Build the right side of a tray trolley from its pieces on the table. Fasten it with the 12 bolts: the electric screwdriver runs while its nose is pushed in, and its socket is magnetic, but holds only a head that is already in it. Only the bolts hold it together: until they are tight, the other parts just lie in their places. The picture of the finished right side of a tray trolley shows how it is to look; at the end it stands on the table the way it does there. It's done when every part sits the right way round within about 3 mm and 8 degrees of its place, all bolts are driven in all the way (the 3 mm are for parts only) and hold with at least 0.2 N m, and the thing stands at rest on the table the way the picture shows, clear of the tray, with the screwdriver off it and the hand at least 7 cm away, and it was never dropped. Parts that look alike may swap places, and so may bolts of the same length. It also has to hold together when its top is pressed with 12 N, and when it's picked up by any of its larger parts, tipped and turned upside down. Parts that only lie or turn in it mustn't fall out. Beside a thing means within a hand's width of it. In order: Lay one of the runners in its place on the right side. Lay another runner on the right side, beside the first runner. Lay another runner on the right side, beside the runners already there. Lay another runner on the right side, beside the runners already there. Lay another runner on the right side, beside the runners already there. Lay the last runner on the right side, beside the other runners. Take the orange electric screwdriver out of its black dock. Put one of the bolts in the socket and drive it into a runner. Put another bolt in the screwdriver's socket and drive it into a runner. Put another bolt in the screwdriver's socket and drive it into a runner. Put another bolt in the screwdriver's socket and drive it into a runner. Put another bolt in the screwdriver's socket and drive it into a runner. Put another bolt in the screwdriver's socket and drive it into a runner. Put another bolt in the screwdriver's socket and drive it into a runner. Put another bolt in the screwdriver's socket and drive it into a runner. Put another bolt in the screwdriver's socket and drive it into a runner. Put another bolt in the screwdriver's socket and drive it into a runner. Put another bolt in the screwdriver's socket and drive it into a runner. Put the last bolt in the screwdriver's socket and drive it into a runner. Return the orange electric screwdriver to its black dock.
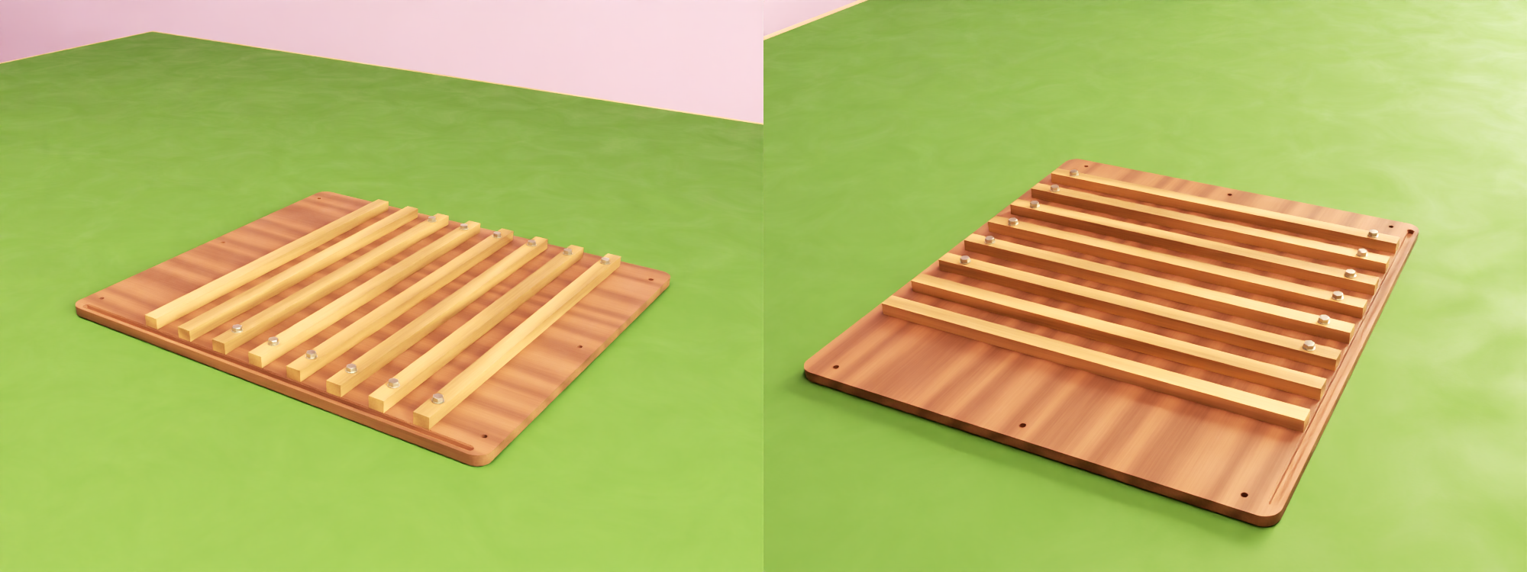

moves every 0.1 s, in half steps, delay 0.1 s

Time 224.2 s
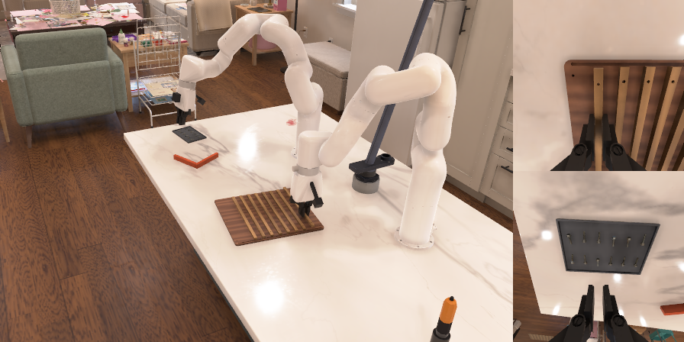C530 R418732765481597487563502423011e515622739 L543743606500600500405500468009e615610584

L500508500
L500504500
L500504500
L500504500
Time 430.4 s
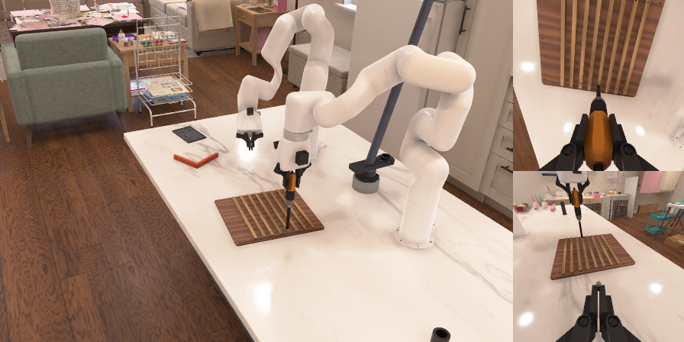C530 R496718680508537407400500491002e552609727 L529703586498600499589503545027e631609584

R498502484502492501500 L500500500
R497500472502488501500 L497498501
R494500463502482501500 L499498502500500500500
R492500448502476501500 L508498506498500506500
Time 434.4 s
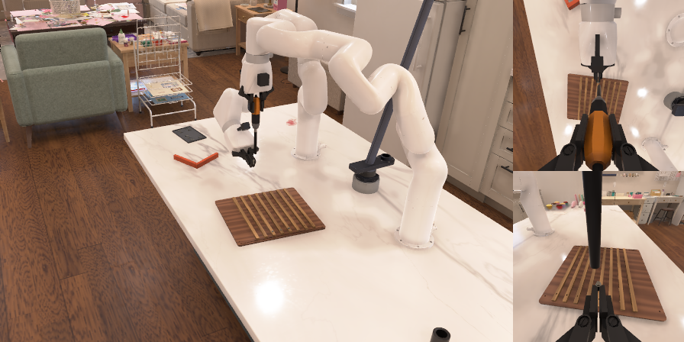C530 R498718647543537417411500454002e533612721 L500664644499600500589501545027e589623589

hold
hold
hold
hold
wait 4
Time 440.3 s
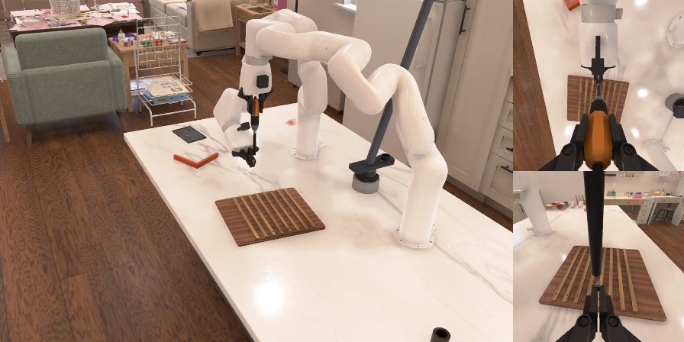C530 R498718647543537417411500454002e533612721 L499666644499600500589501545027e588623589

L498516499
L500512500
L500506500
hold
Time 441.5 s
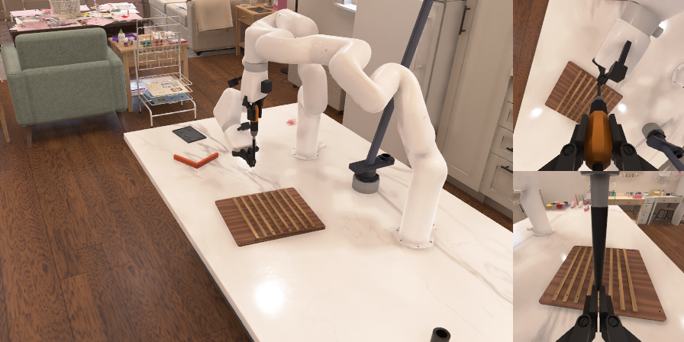C530 R498718647543537417411500454002e533612721 L499671644499600500552501586027e590622590

L500498500500520500500
L500498500500568500500
L500500500500598500500
L500500500500610500500
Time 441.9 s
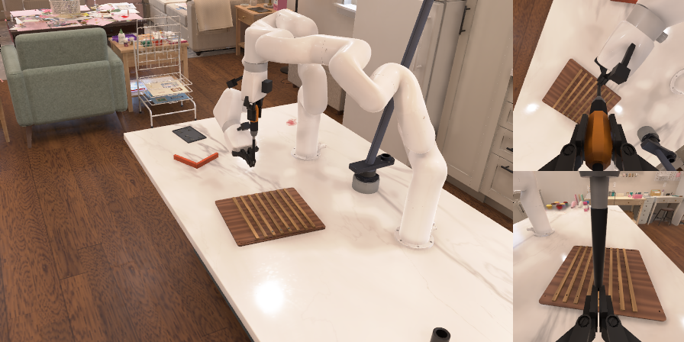C530 R498718647543537417411500454002e533612721 L499671644499600499559501581027e590622590

L501500498500614500500
L503500499500612500500
L503500499500602500500
L500500500500584500500
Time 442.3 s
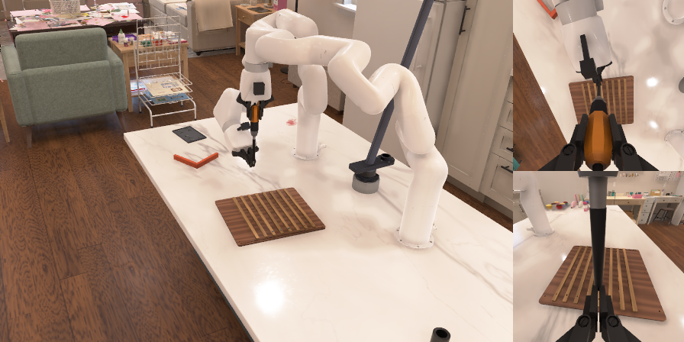C530 R498718647543537417411500454002e533612721 L499671644499600500599501512027e589622587

L500500500500536500500
L500500500500486500500
L500500500500442500500
L499500502500418500500
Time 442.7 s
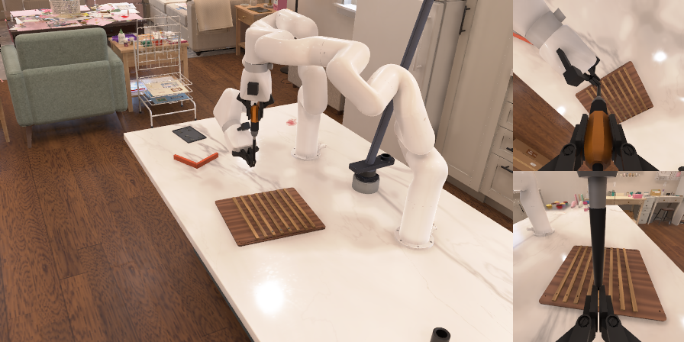C530 R498718647543537417411500454002e533612721 L499671644499600501599501488027e589622587

L499500502499414502500
L499500502499426502500
L497502501500458500500
hold
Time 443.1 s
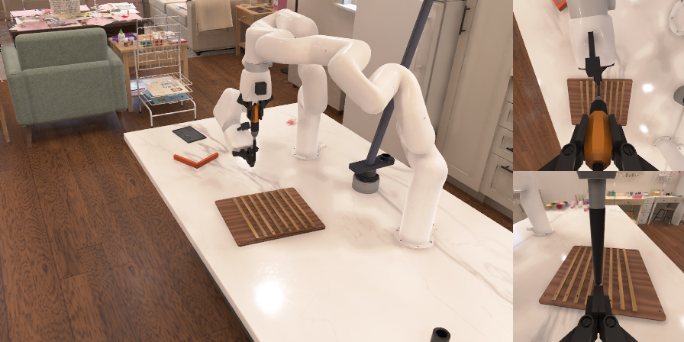C530 R498718647543537417411500454000e533612721 L499672644499600499590501544027e589622589

hold
hold
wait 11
L500496500
hold
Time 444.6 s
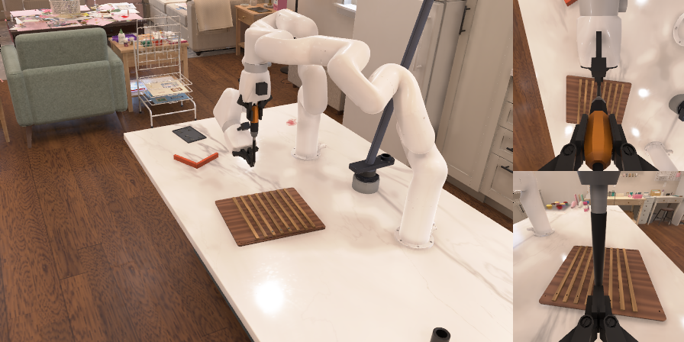C530 R498718647543537417411500454000e533612721 L499672644499600499589501545027e589622589

hold
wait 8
R500502500500500500514
R500502500500500500505
hold
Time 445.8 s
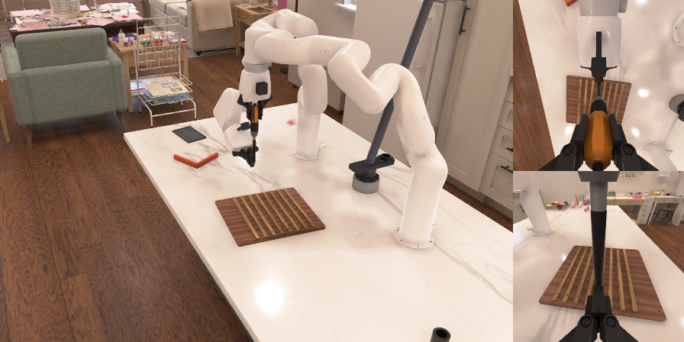C530 R498718647543537417411500454000e533612721 L499672644499600499589501545027e589622589

hold
hold
L500500500
hold
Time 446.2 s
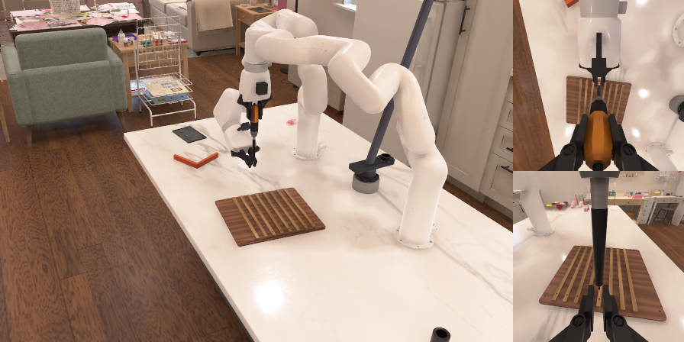C530 R498718647543537417411500454011e533612721 L499672644499600500589501545027e589622589

R498498504
R496498509 L500498500
R488500523 L500496500
R481500538 L500494500
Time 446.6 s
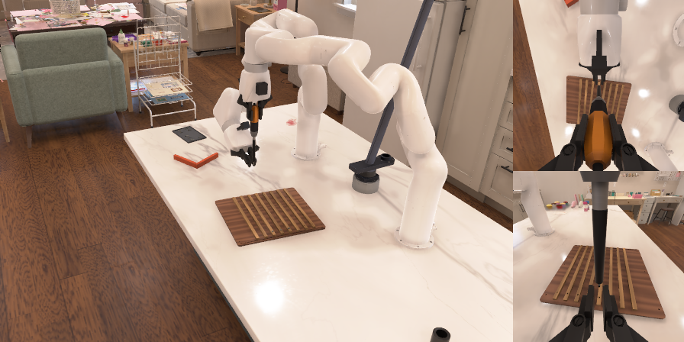C530 R497718650543537417411500454011e533612721 L499671644499600500589501545027e589622589

R472500555 L501492498
R466500568503500499500 L502492494
R461502579508502497500 L508494486
R459502578513502495500 L517496475
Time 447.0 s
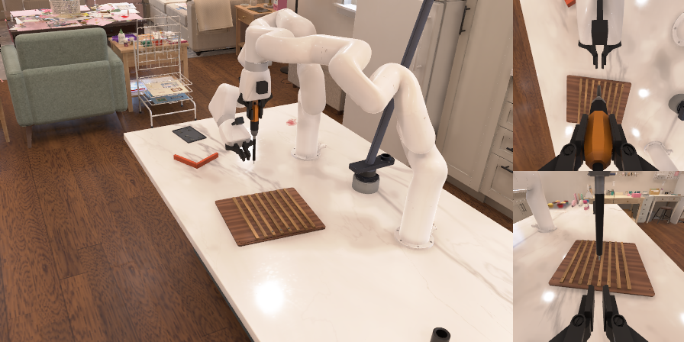C530 R491718661542538418411501455011e531613724 L499670643499600500589501545027e589622588

R458504576519504491500 L529502458
R457502569524506489500 L538506442
R457504564532510488500 L545512426
R459504560534510486500 L551514417
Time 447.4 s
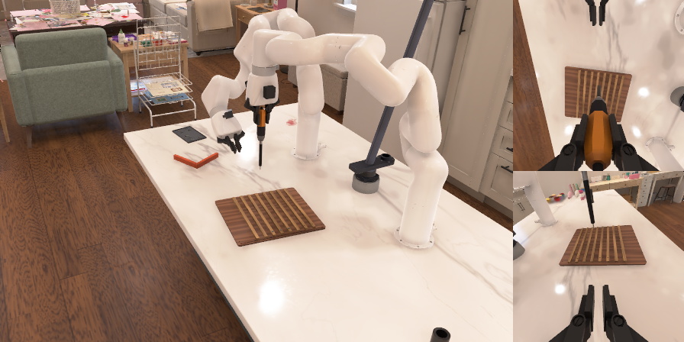C530 R481719679541549423409516462011e530613727 L507672631499600500589501545027e603614584

R458504562534512486500 L553516412
R459506565533512488500 L556518411
R459506565533514488500 L555518413
R460506563533514490500 L554516416
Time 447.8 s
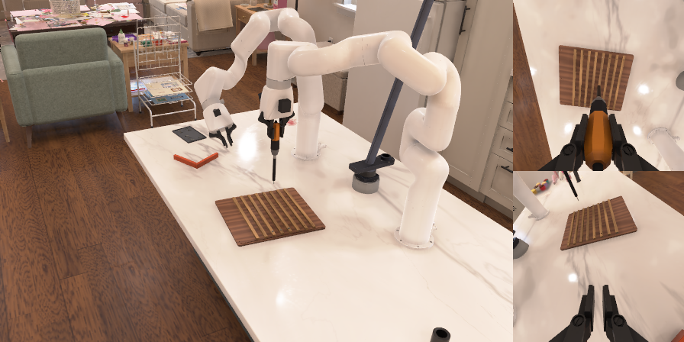C530 R473720691540562432408531475011e530613728 L518676615499600500589501545027e618610584

R460504563533514490500 L554514415
R461504564533516490500 L552516416
R459502565534516493500 L549524423e557504520
R459504565534516493500 L540534439
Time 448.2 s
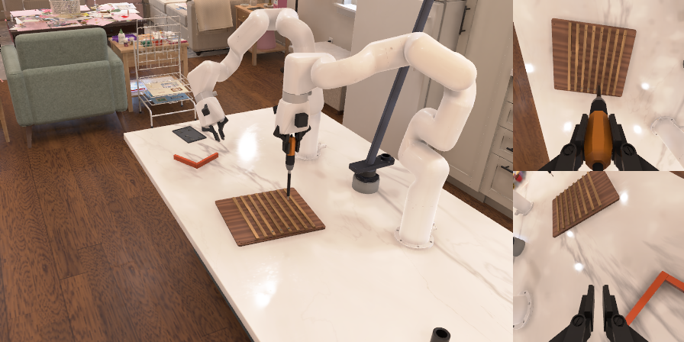C530 R464721705538574444409542495011e528614728 L529680597499600500589501545027e635609587

R456502562533518495500 L527538457
R457502564533520495500 L516542472
R459502560532518496500 L508542486
R460504561532520496500 L504538495
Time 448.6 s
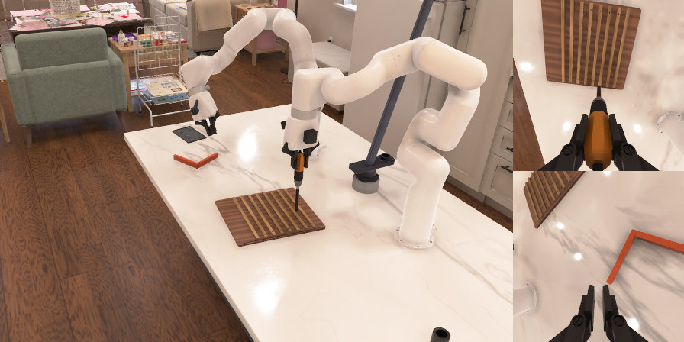C530 R455722719534584458412545518011e525615729 L534689588499600500589501545027e640610589

R460502563531520498500 L501526498
R458504567531520498500 L500516500
R459504565530522500500 L500506500
R460506561530522500500 L500500500
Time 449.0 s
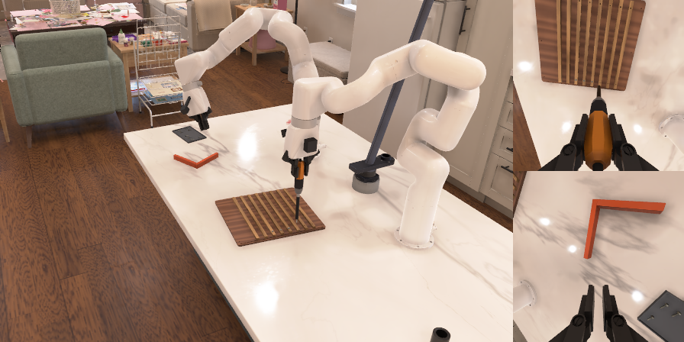C530 R446722732531591474418540540011e521617729 L535694588499600500589501545027e640610589

R460502563532522503500 L500498500
R460502561530522502500
R458502567529524504500
R459504565529522504500
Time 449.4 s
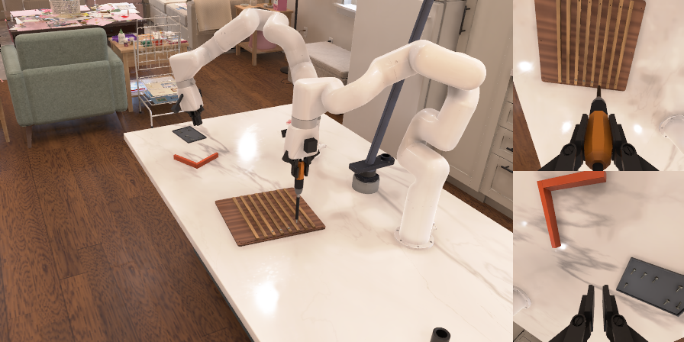C530 R438723746526596489426527562011e517620729 L535694588499600500589501545027e640610589

R460506563530522506500
R463508556527520507500
R469516552524518506500
R475522542517514505500
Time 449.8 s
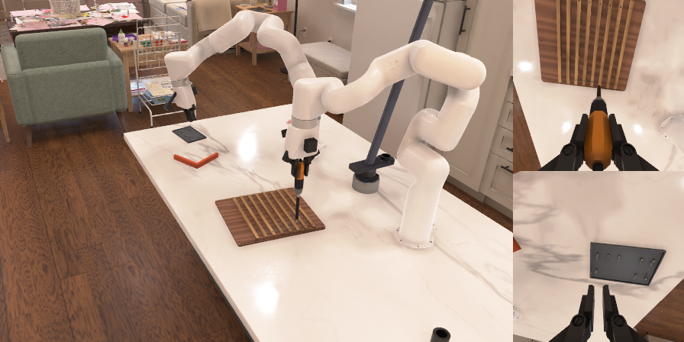C530 R429725761522597506438509578011e510624728 L535694588499600500589501545027e640610589

R484528528513510506500e484512506
R490526518509506504500
R495524507
R498516499
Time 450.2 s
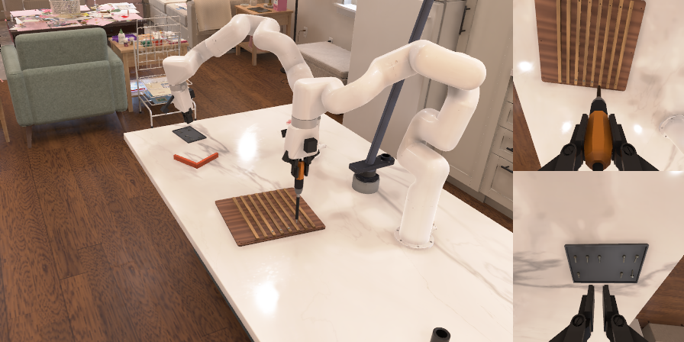C530 R426730765520597512442502581011e507626729 L535694588499600500589501545027e640610589

R500506500
hold
hold
R500500500
hold
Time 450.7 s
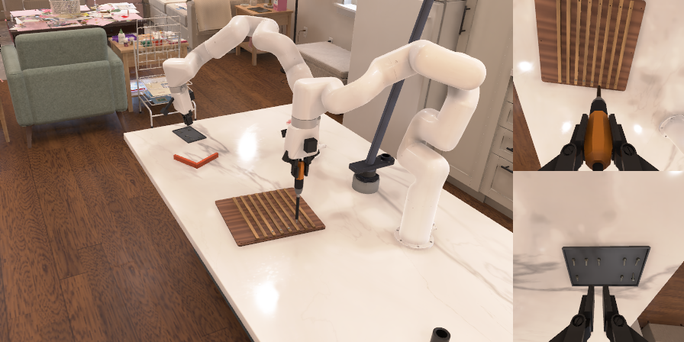C530 R426731765520597512442502581011e507627729 L535694588499600500589501545027e640610589

hold
hold
hold
hold
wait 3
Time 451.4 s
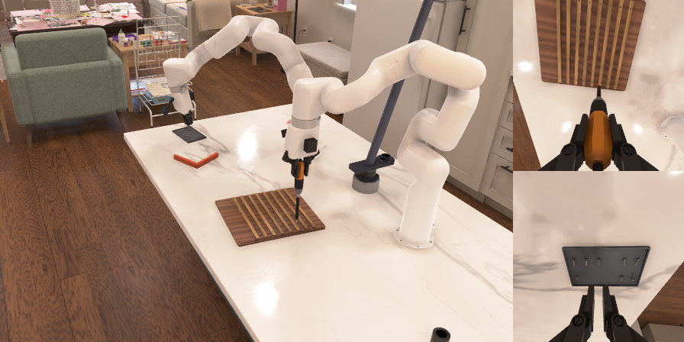C530 R426731765520597512442502581011e507627729 L535694588499600500589501545027e640610589

L502498501
L504498502
L504498500
L504498500
L504498502
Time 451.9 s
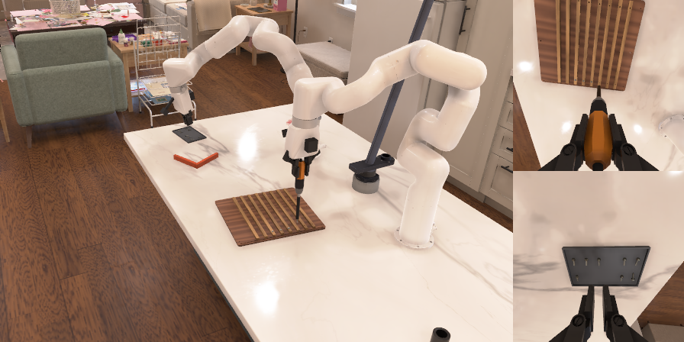C530 R426731765520597512442502581011e507627729 L535694588499600500589501545027e640610589

L504500502
hold
hold
hold
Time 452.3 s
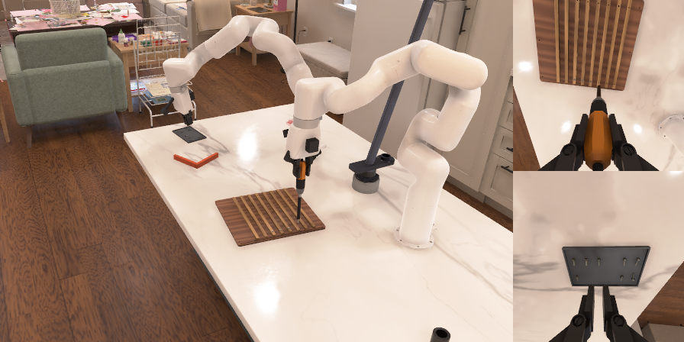C530 R426731765520597512442502581011e507627729 L536694588499600500589501545027e641610589

hold
hold
hold
hold
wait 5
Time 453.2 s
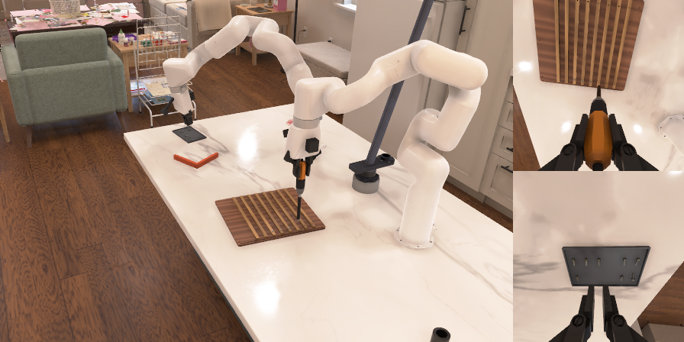C530 R426731765520597512442502581011e507627729 L536694588499600500589501545027e641610589

hold
hold
hold
hold
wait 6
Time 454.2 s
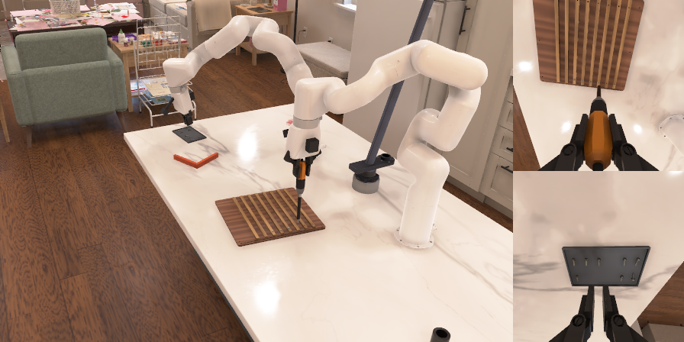C530 R426731765520597512442502581011e507627729 L536694588499600500589501545027e641610589

hold
hold
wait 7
R500502500
R500508500 L499502502
